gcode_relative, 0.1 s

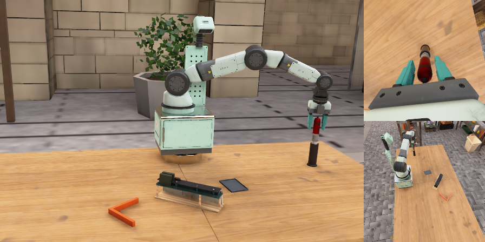R 175 604 193, -8 3 -100, 34 94 0, 52. Camera 1820 -398 693, -94 20 -26, 20 98 3

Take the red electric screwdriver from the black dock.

G91 G1 X0.0 Y0.1 Z-2.4
